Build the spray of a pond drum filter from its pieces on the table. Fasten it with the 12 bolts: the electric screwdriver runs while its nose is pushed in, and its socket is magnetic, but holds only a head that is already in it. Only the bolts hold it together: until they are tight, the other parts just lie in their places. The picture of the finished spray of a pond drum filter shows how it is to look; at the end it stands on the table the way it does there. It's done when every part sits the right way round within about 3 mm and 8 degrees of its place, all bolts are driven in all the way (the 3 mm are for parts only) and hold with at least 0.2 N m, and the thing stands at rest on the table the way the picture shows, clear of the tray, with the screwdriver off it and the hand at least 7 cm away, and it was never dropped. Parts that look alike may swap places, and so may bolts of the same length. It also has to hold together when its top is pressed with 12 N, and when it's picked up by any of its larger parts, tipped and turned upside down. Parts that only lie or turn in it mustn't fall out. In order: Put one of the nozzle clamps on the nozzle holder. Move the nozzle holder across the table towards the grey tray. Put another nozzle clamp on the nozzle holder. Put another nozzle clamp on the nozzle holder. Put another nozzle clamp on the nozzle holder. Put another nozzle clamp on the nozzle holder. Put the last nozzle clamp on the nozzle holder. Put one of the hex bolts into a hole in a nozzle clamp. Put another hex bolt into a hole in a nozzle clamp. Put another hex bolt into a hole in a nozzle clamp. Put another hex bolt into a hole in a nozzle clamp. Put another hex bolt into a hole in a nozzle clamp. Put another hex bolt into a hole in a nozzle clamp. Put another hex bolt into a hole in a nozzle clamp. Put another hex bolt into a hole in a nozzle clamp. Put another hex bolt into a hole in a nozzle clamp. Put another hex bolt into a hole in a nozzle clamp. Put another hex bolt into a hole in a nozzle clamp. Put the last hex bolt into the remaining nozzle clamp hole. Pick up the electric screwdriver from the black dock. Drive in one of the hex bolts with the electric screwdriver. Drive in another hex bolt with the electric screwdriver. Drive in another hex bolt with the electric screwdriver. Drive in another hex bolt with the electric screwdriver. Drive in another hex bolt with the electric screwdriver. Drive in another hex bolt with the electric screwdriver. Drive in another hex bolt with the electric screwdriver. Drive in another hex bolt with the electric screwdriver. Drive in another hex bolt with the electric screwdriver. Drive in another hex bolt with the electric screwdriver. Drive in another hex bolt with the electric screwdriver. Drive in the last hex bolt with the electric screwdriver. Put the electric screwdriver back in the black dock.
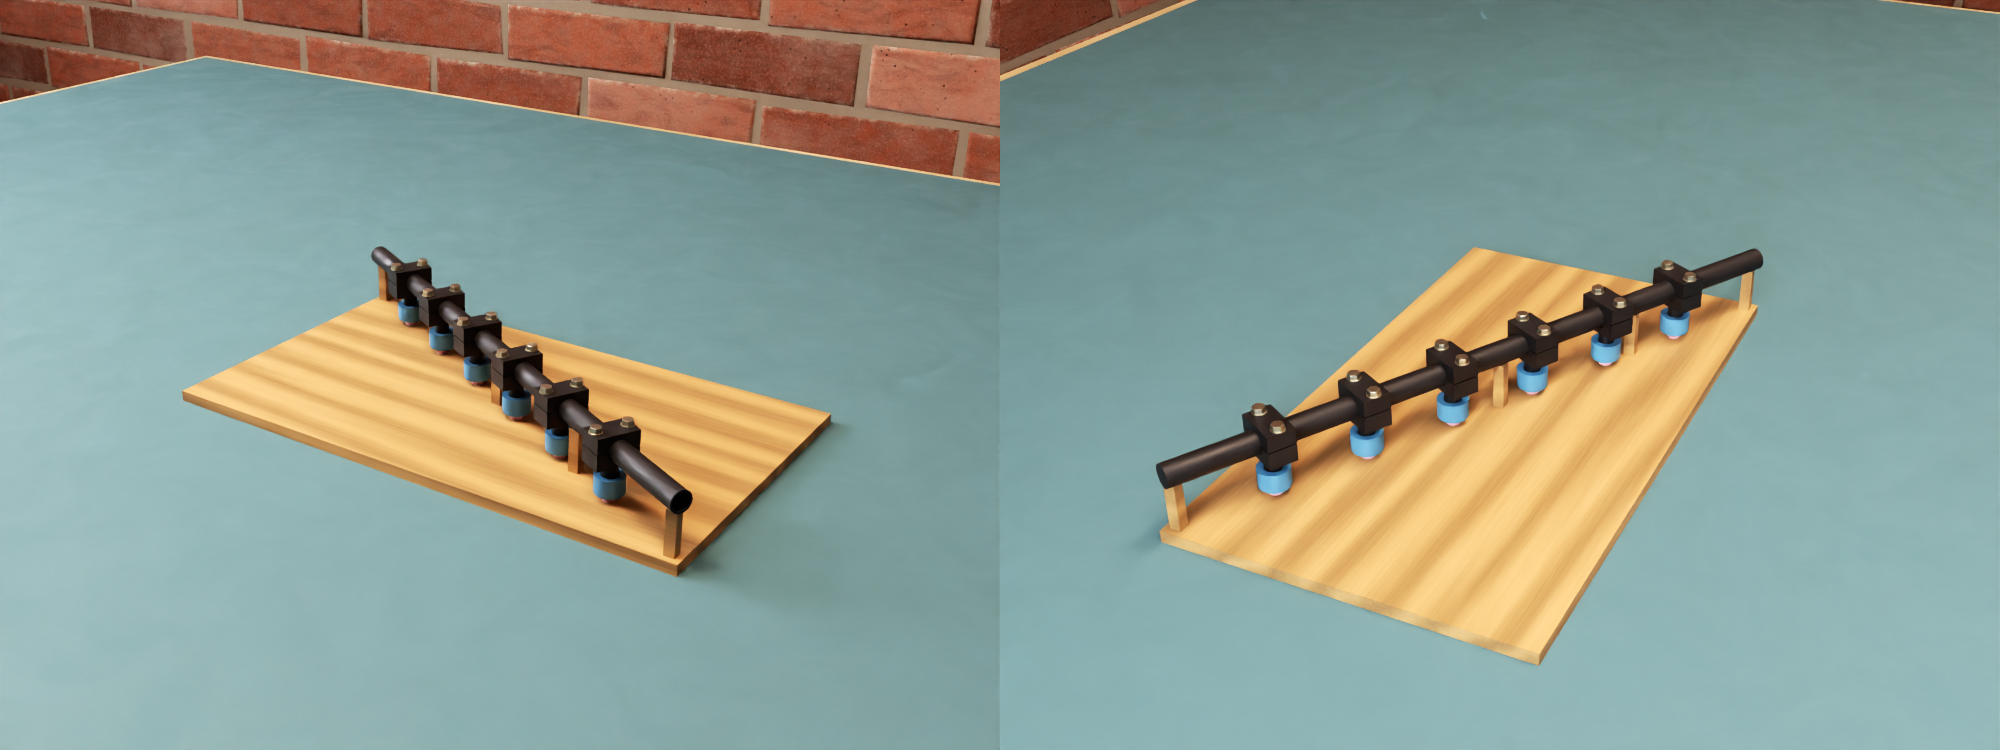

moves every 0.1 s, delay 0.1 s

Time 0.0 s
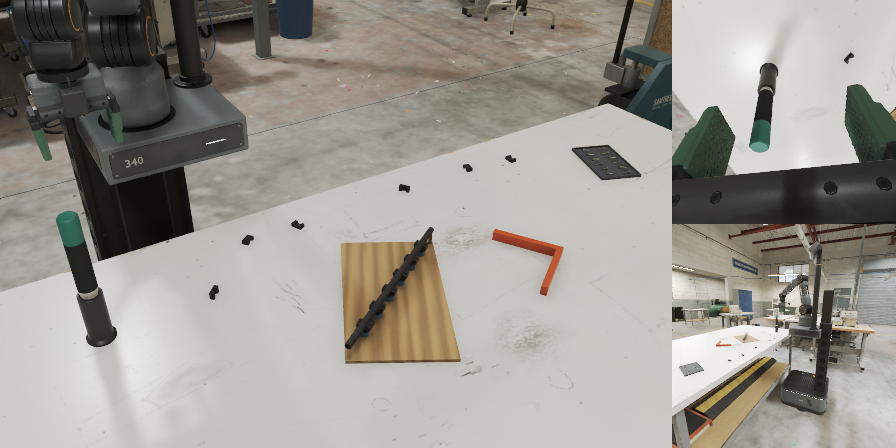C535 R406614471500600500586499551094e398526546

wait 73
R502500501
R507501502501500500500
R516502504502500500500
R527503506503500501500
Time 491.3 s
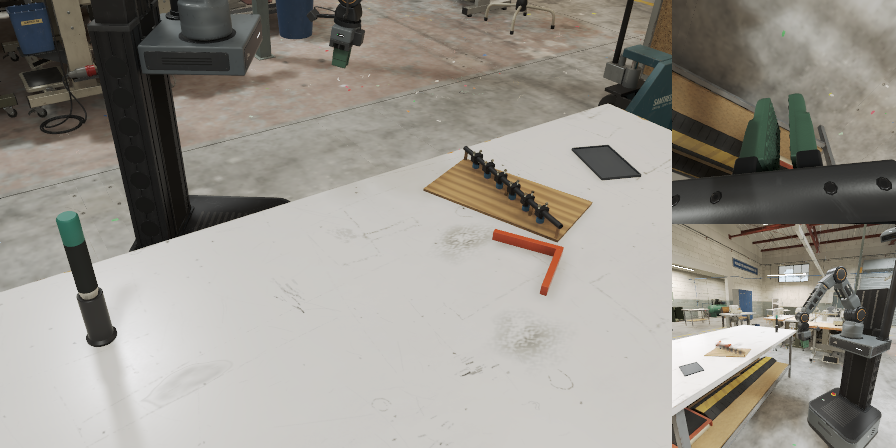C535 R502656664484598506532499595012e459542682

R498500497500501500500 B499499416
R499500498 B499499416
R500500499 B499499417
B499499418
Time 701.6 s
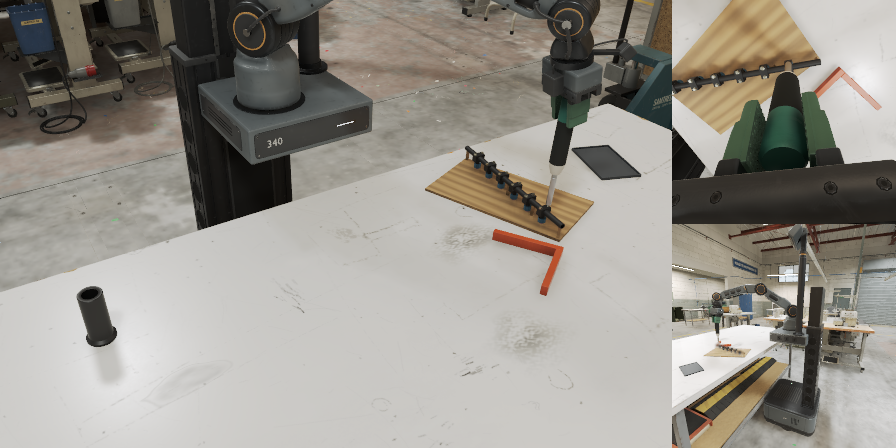C535 R607628522518598508537500407031e524561555

R501504500
hold
hold
R500505500
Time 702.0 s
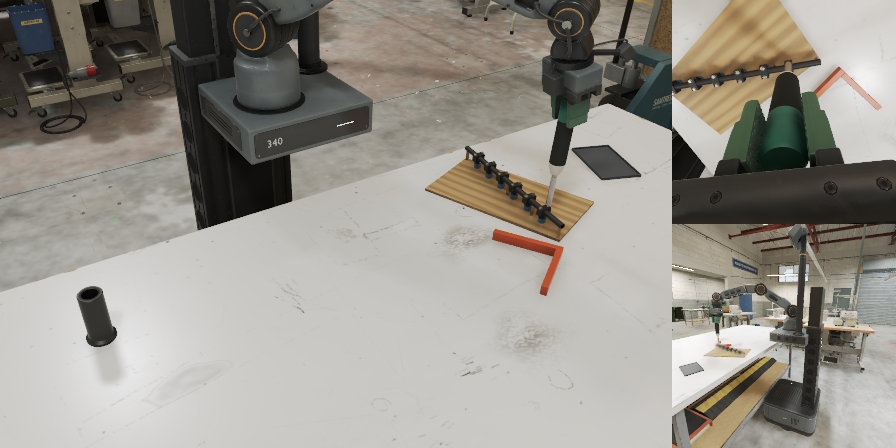C535 R607628522518598508537500407031e524561555

hold
hold
hold
hold
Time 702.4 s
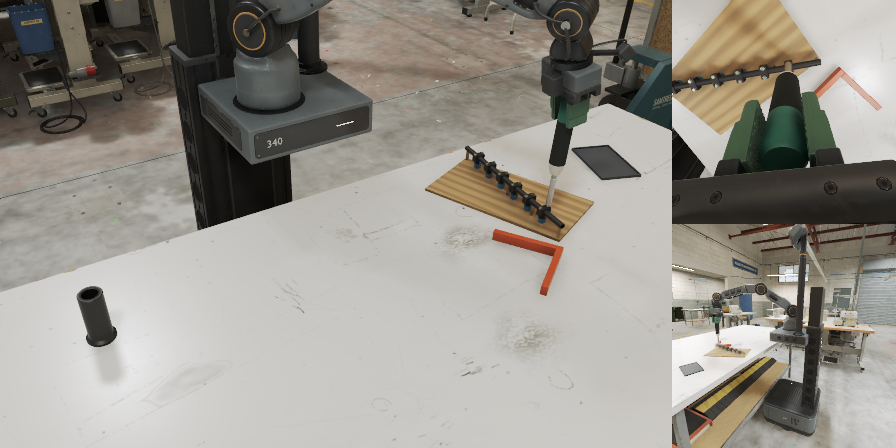C535 R607628522518598508537500407031e524561555

hold
hold
R501505500
hold
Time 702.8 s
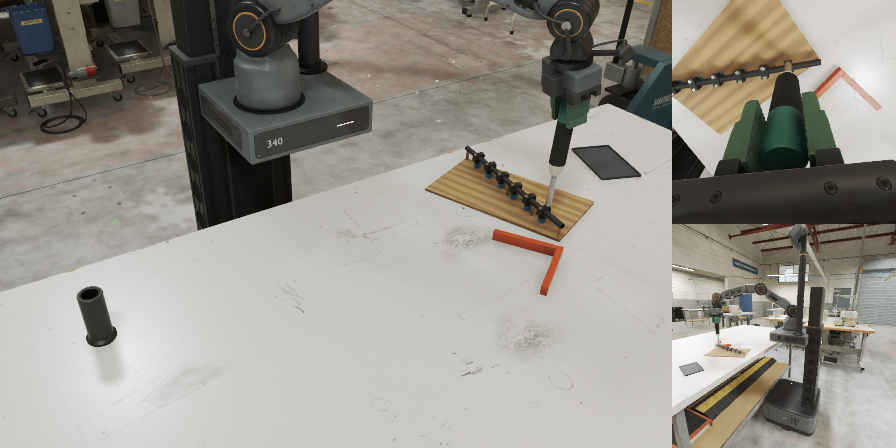C535 R607628522518598508537500407031e524561555

hold
hold
hold
hold
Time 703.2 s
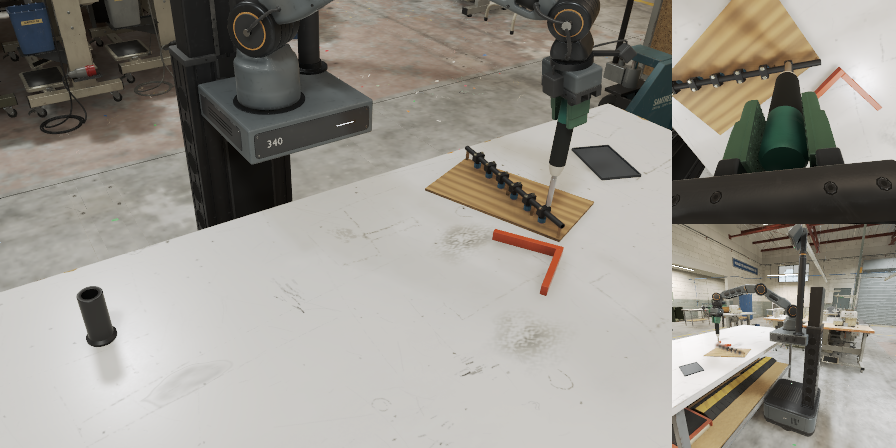C535 R607628522518598507537500407031e524561555

R500505500
hold
hold
hold
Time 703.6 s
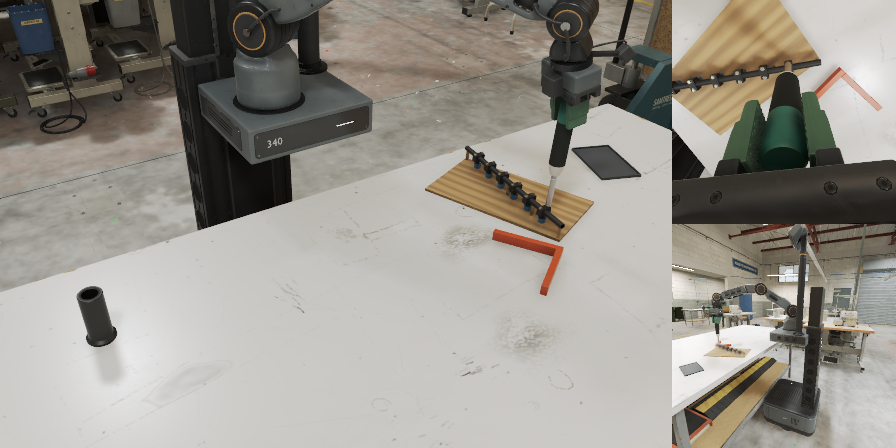C535 R607628522518598507537500407031e524561555

hold
R500505499
hold
hold
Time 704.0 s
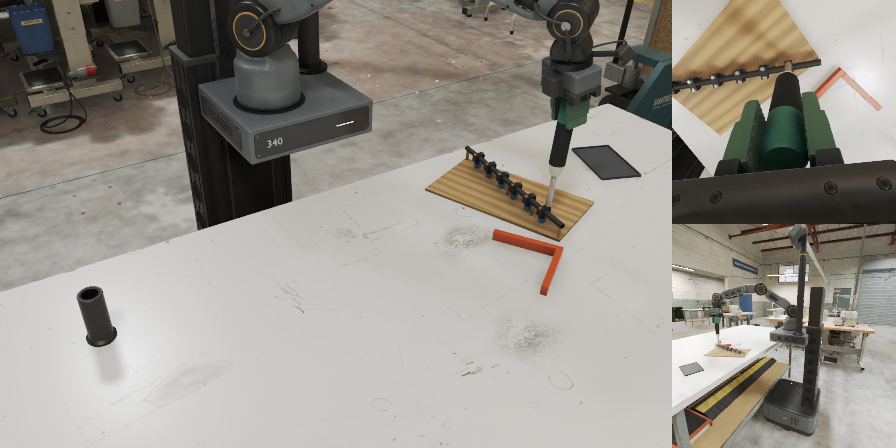C535 R607628522518598507537500407031e524561555

R501505500
hold
hold
hold
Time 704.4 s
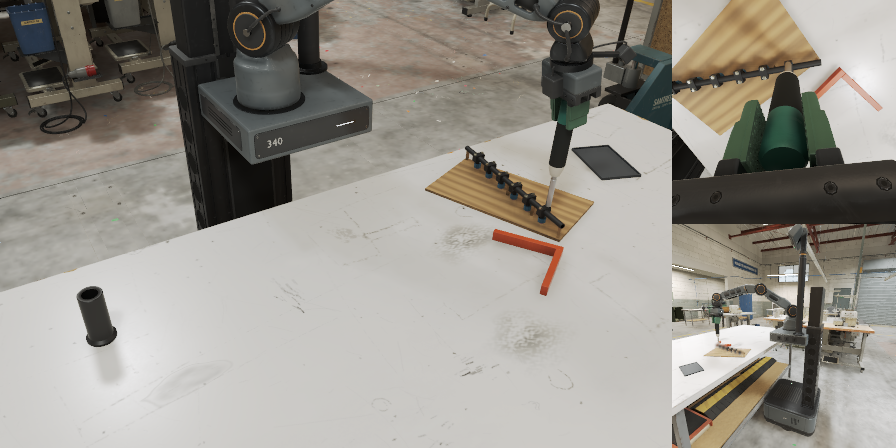C535 R607629522518598508537500407031e524561555

hold
hold
hold
R501505500
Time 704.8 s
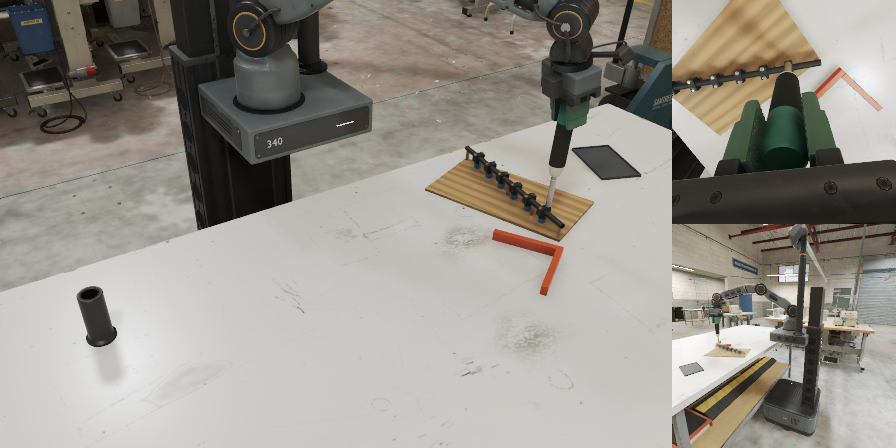C535 R607629522518598508537500407031e524561555

hold
hold
hold
hold
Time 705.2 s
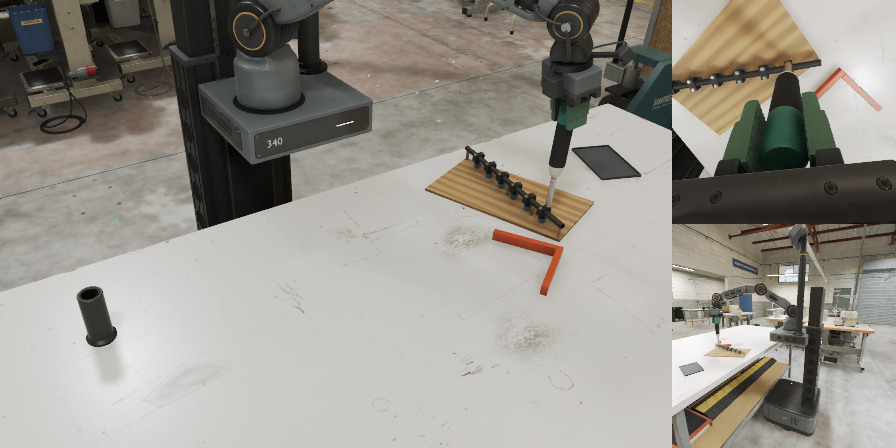C535 R607629522518598508537500407031e524561555

R500505500
hold
hold
hold
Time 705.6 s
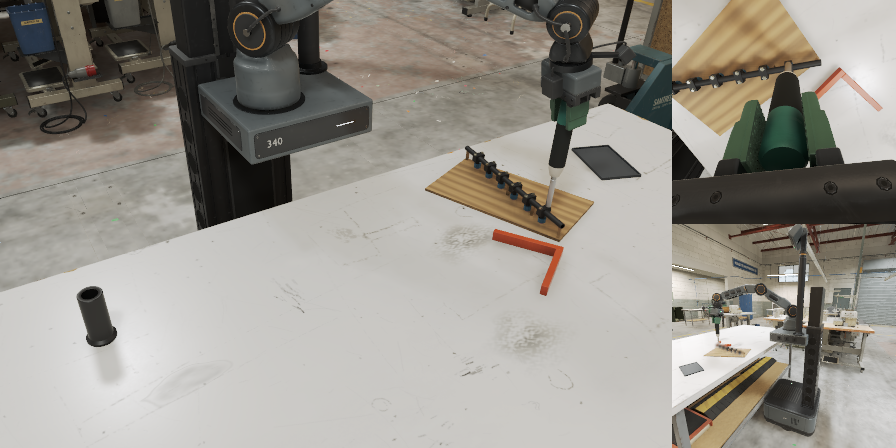C535 R607629522518598507537500407031e524561555

hold
hold
hold
hold
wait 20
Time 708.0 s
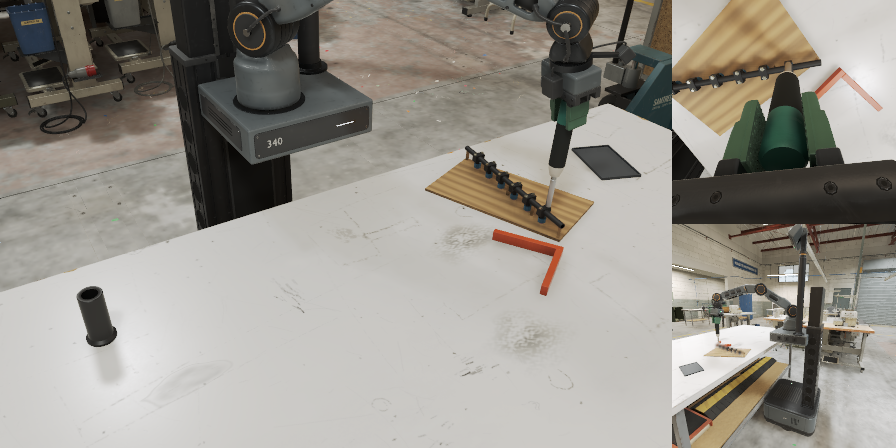C535 R607629522518598507537500407031e524561555

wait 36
R500503499
R500502499
R499500498500500499500
R496500494503500497500
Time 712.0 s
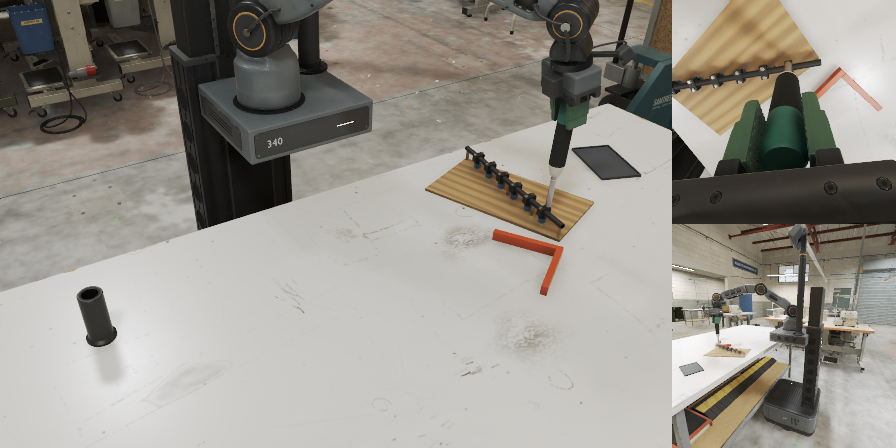C535 R607628522519598508537500407031e524561555

R492502488507500494500
R488503484509500492500
R487504482510500491500
R487505482510500491500
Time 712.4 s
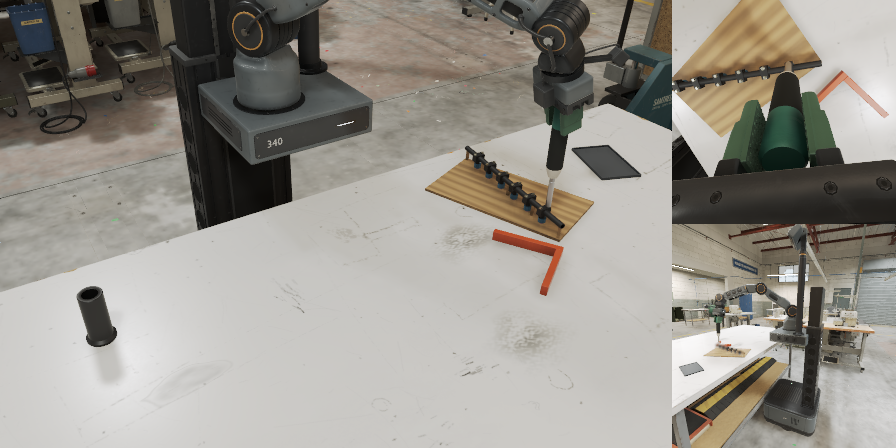C535 R603628516528594519538508408031e521559551

R487507482511500491500
R488507484509501492500
R490507487507501493500
R495502492504500496500
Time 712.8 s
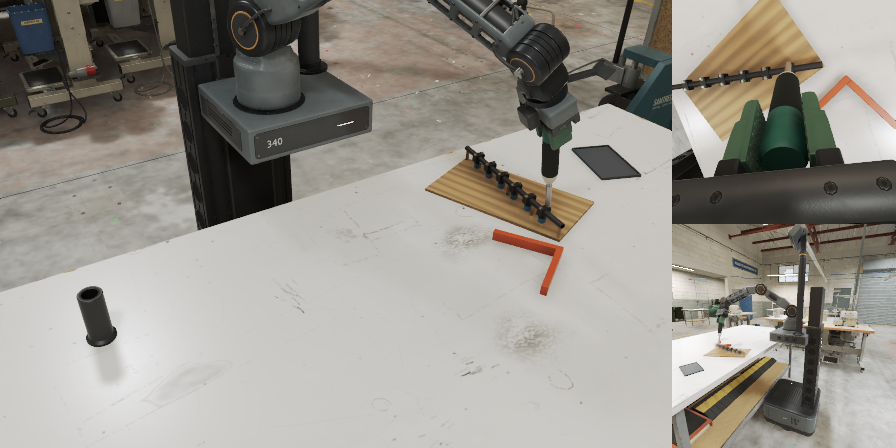C535 R597630509539585534539518410031e516560543

R499496497
R498492499
R493489497499499499500
R483490493499495499500
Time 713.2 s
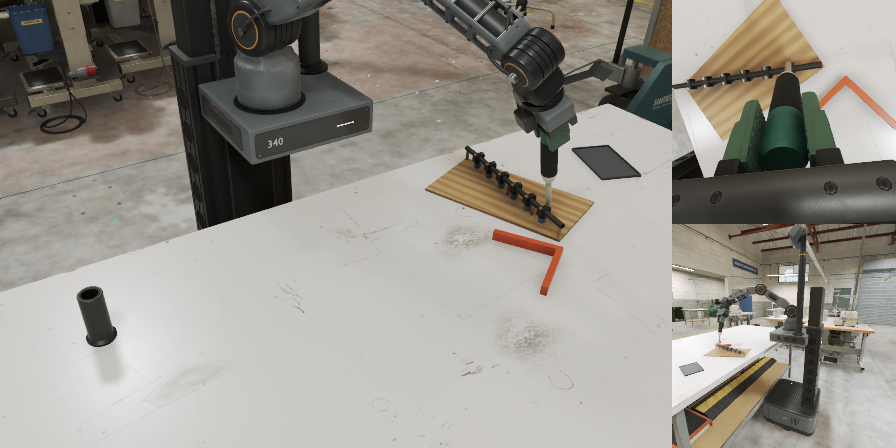C535 R596629508541584536540519410031e515560542

R472492489499491499500
R462492485498488498500
R455492482497485498500
R453492481497484499500
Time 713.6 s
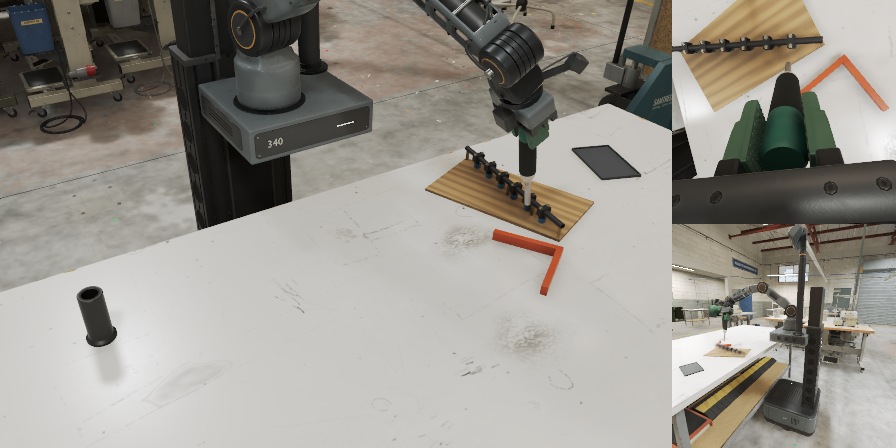C535 R582625502537584539553515417031e509555540

R452492481497484499500
R452492481497484499500
R451493481497484499500
R451493481497484499500
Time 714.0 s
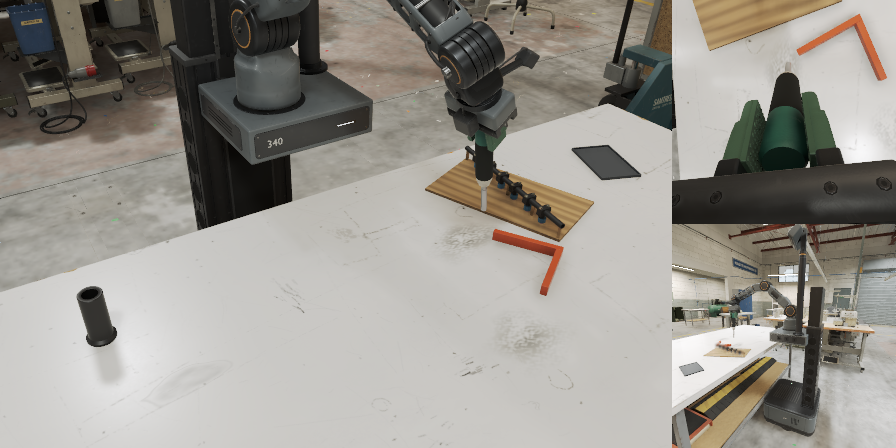C535 R562622493529586543572510431031e501551537

R450493482497484499500
R450493483496484499500
R450494483496484499500
R451494483497484499500
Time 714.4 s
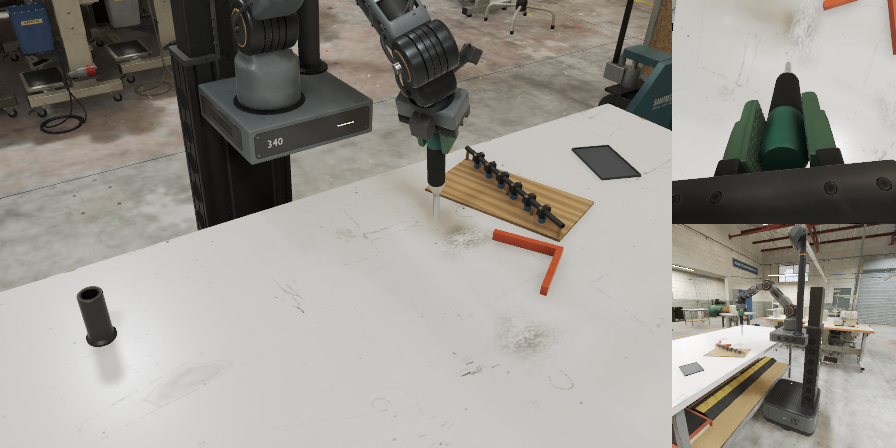C535 R540620485520588543586505450031e492548534

R451493483497484499500
R450493483497484499500
R449494483497484499500
R449495483497484498500
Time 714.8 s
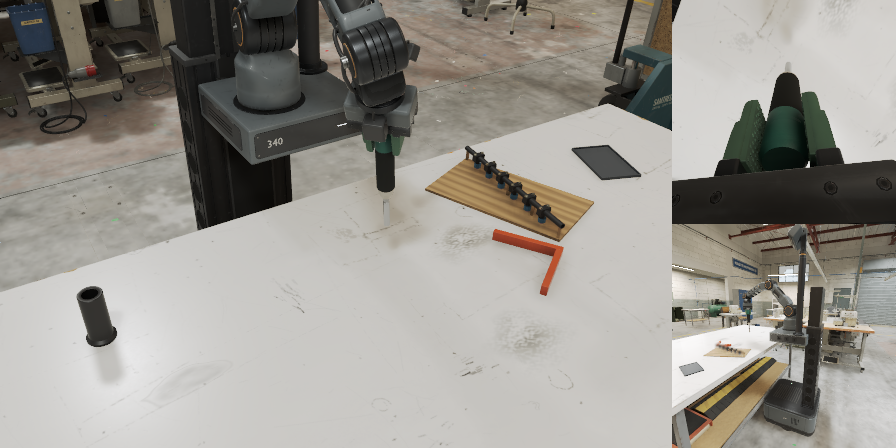C535 R518617478512590543596501472031e485547532

R450495484497484498500
R450495484496484499500
R450495484496484499500
R450495484497484499500
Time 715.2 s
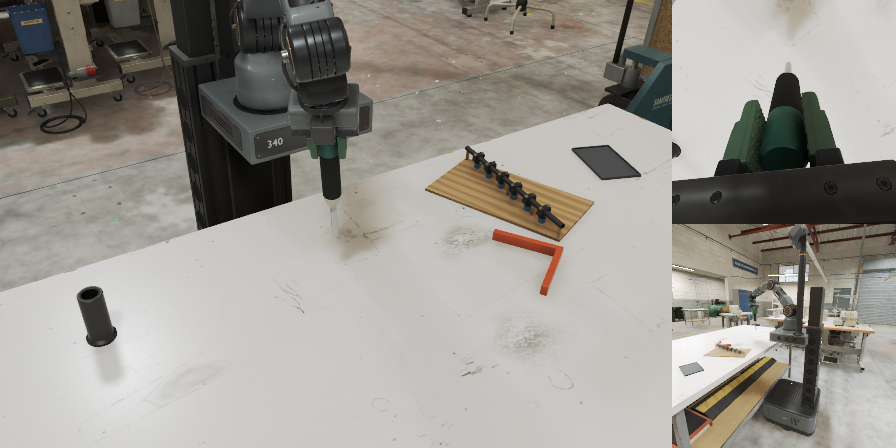C535 R496615470504592540600497496031e477546531

R450494484497485499500
R450494485496485499500
R450495486496484499500
R450495486497484499500
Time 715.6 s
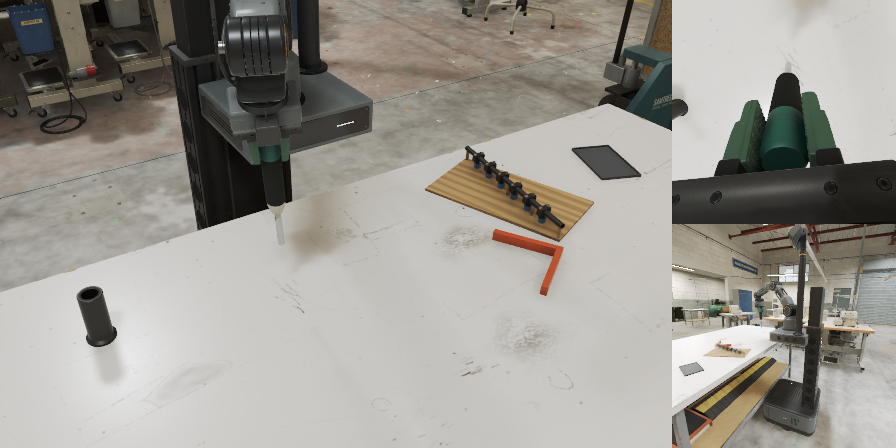C535 R474613464498594535598495519031e470547529

R449495486497485500500
R449496486496485500500
R450497486496485499500
R449497486497485499500
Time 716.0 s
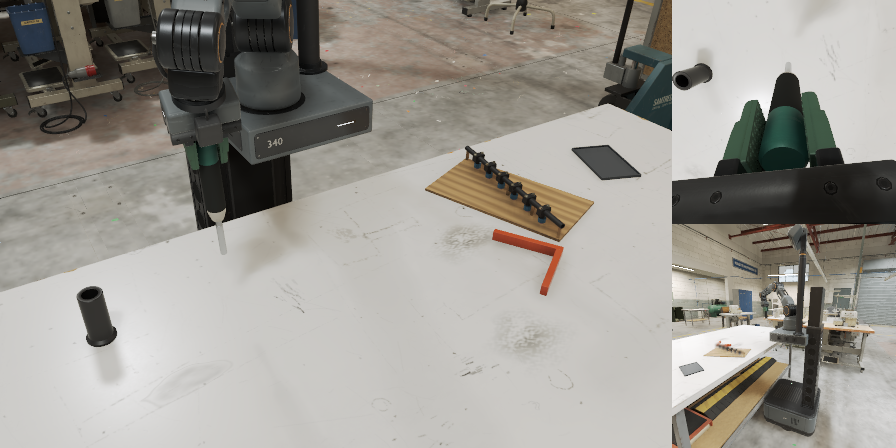C535 R453612457492595529591495542031e462549527

R448497486497485499500
R450497486496486499500
R450497486496486499500
R451497485497485499500
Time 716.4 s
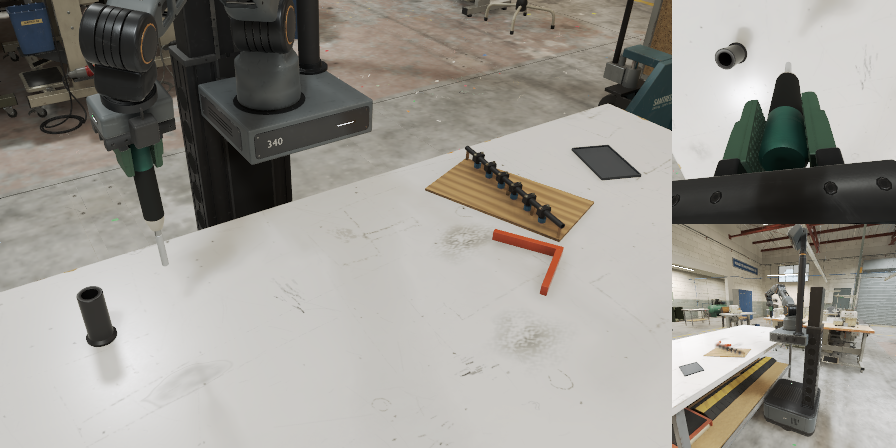C535 R430611451489597522579496561031e454553524

R452498484497485499500
R459499486497488500500
R466499490497491500500
R476500493498493500500
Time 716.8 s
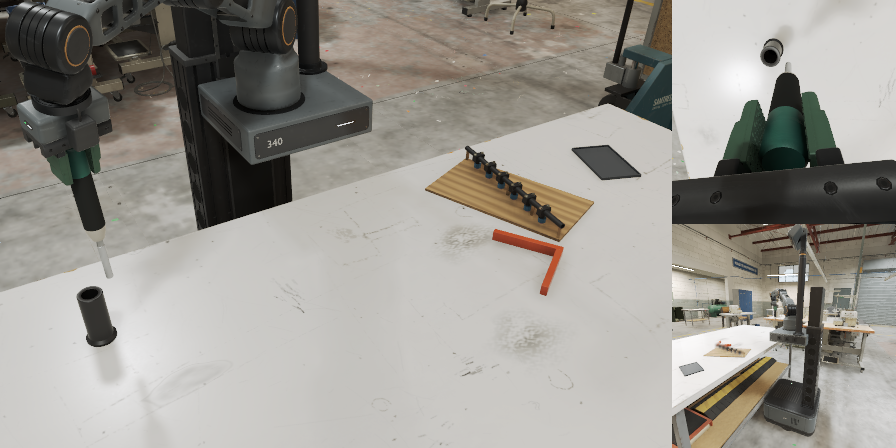C535 R411610445486598515566498575031e444563519

R486502495499496500500
R494501498499498500500
R498499500
hold
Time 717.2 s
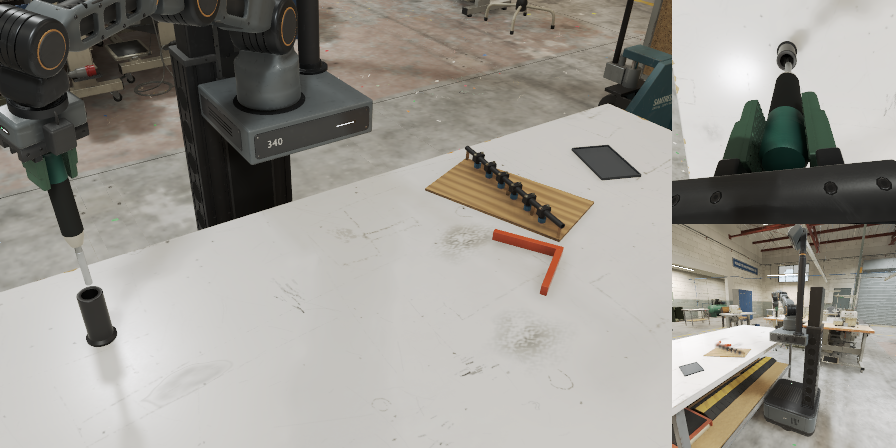C535 R405611443486598512561499579031e441569517

hold
hold
hold
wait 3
R500503500
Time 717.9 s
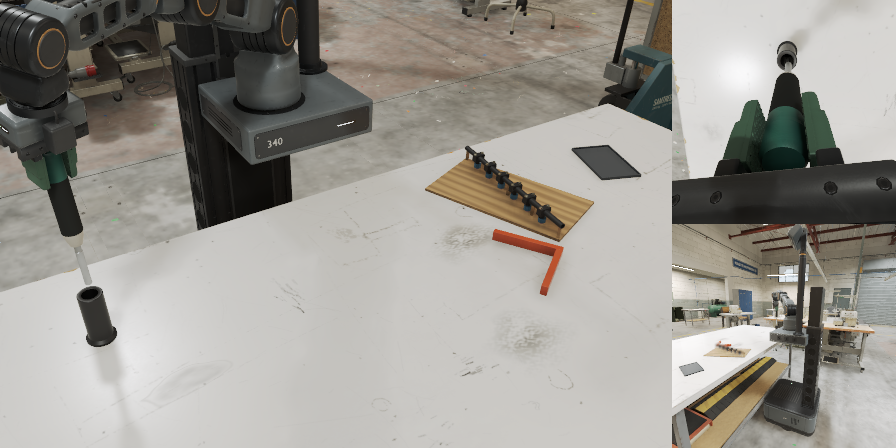C535 R405611443486598512561499579031e441569517

R500509499
R500515499
R500520500
R499524501
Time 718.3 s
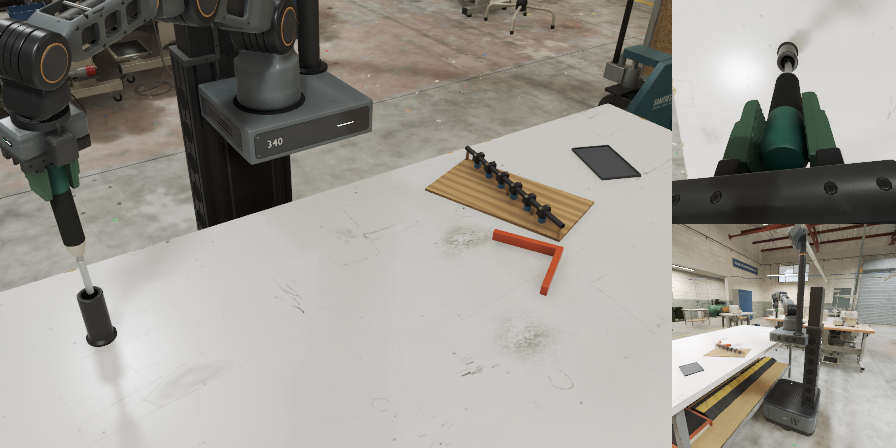C535 R405617443486598512561499579031e441569517

R499526501
R500527500
R500526499
R499521500
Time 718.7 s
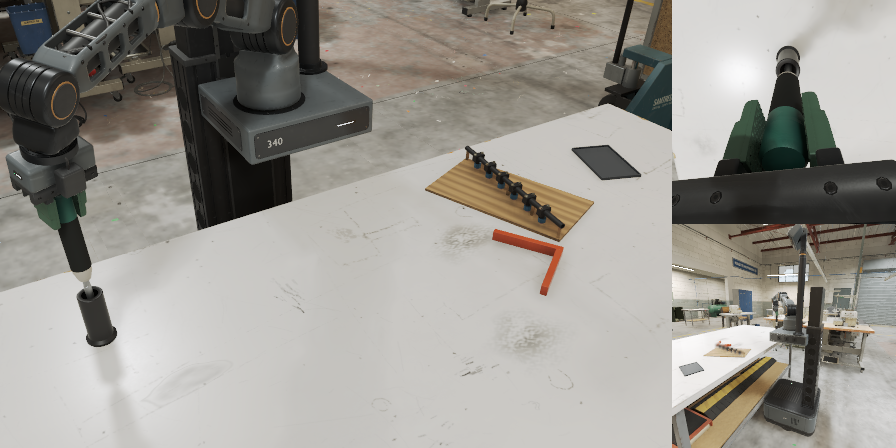C535 R405629443486598512562499579031e440570517

R499513500
R500506501
hold
hold
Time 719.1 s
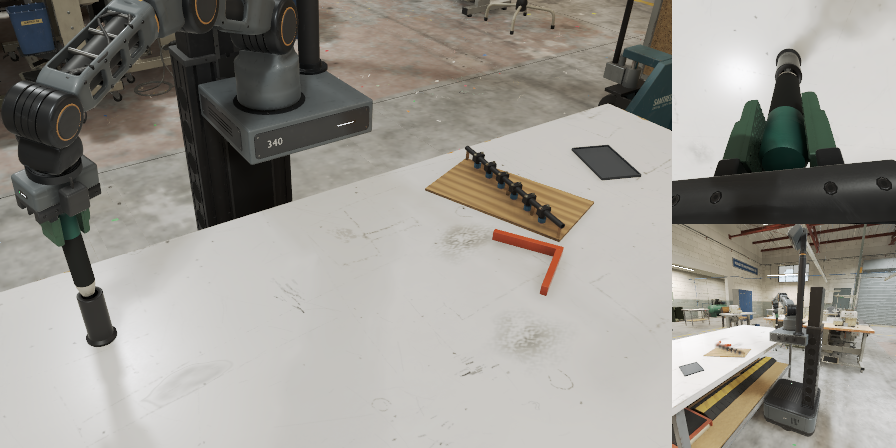C535 R405634443486598512562499579031e440572516

hold
R501499500
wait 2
R500500500
R500501500
R500501500
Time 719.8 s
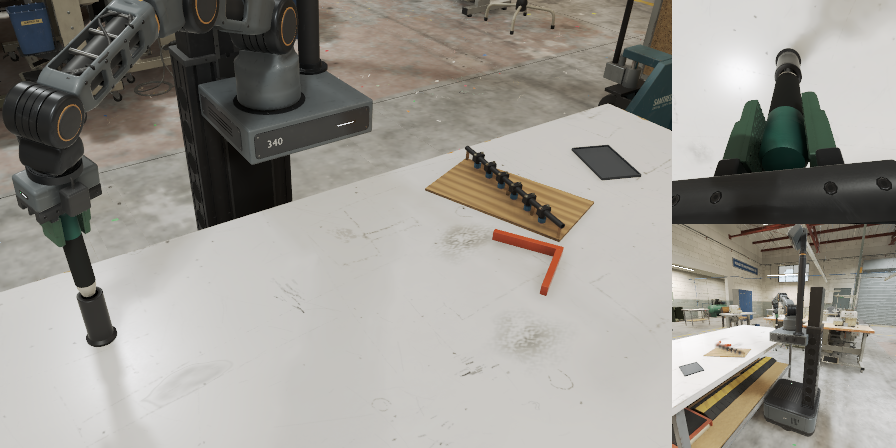C535 R405635443486598512562499579031e440572516

R500501500
R500502500
R500503500
R501503500
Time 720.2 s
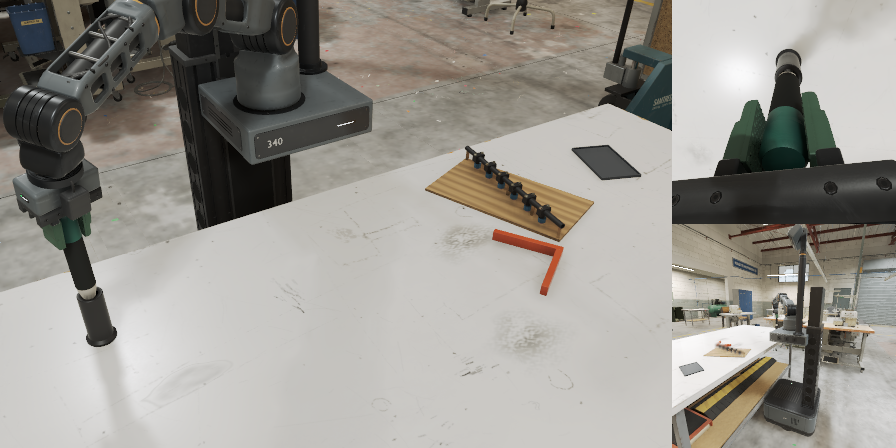C535 R405636443486598512562499579031e440572516

R500503500
R500503500
R500503500
R500499500500500500500
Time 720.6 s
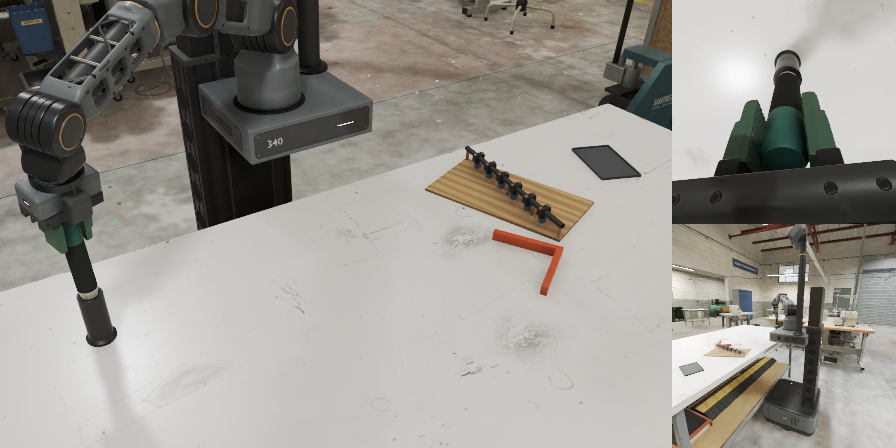C535 R405637443486598513562499579031e440573515

hold
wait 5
R500500500500500501526
hold
hold
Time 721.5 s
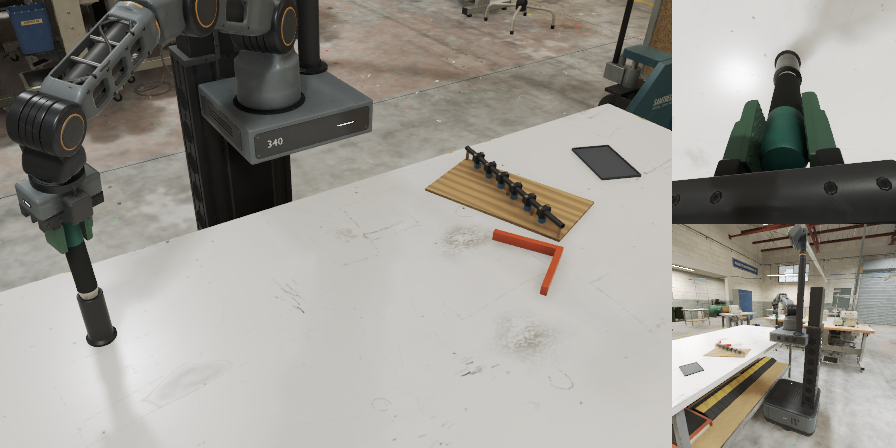C535 R405637443486598513562499579031e440573515

hold
hold
hold
R500499500
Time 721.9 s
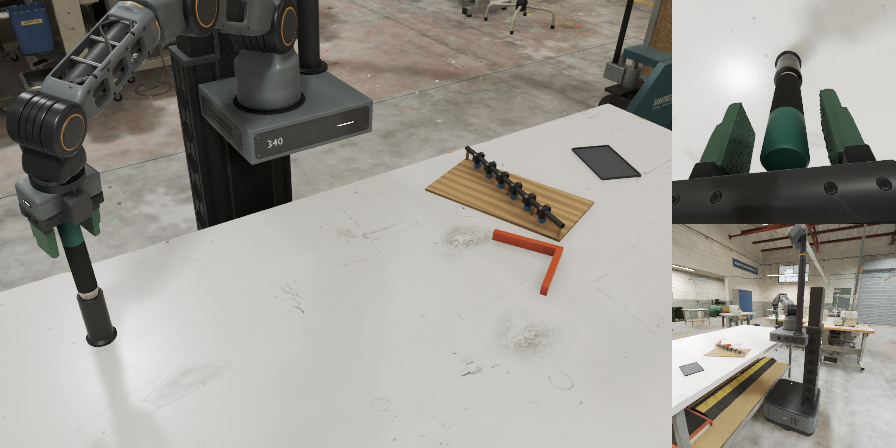C535 R405637443485598513562499579057e440573515

R501496500
R501491500
R501481500
R500471500
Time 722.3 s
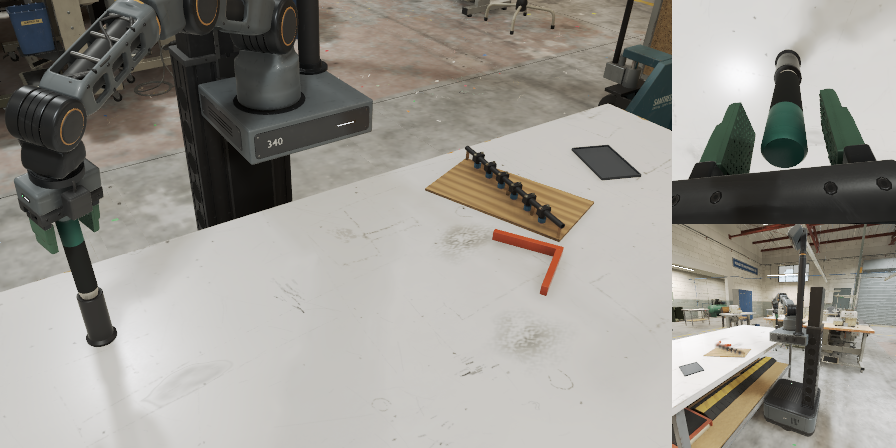C535 R405635443485598513562499579057e440572516

R500468501
R500471501
R499478500
R500486500
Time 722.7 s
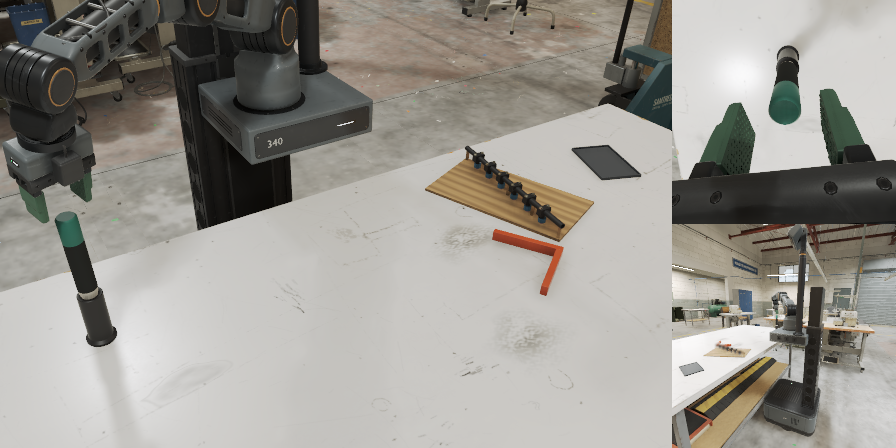C535 R405621443485598513561499579057e441569517

R500493500
hold
hold
hold
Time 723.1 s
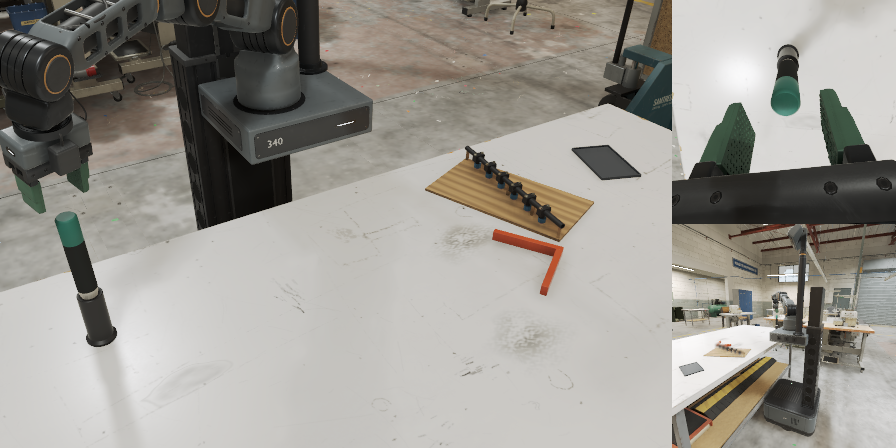C535 R405619443485598513561499579057e441570517

hold
hold
hold
hold
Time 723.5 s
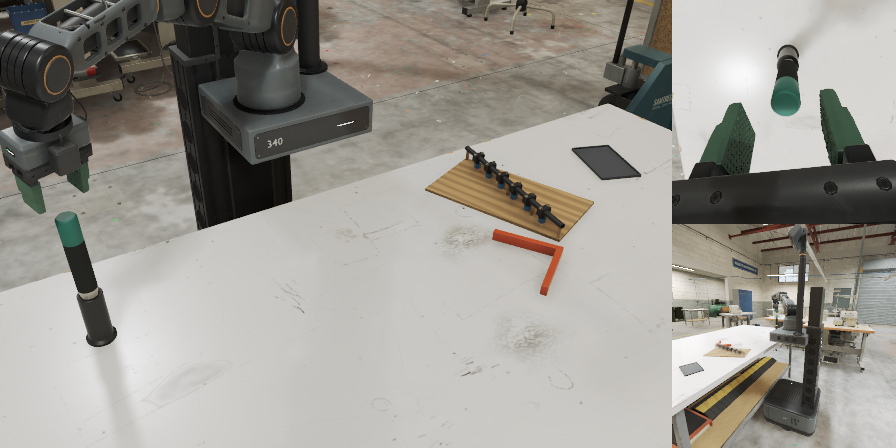C535 R405619443485598513561499579057e441570517

hold
hold
hold
hold
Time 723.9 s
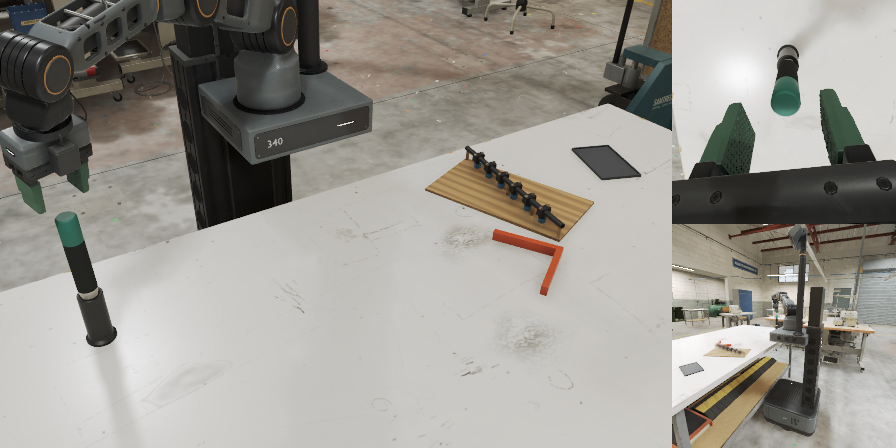C535 R405619443485598513561499579057e441570517

done
